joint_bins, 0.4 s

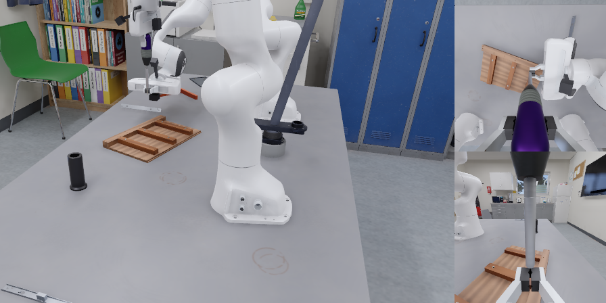R joints -52 55 60 137 74 50 17, 479 -85 145, 0 100 5, 100 0 0, 2. L joints 26 11 22 106 -5 65 50, 478 -77 325, -1 1 -100, 0 -100 -1, 35. Camera -71 1325 632, 15 -89 -44, -98 -19 5

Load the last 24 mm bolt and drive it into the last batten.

128 129 128 128 128 128 127 51 128 128 128 128 128 128 128 1
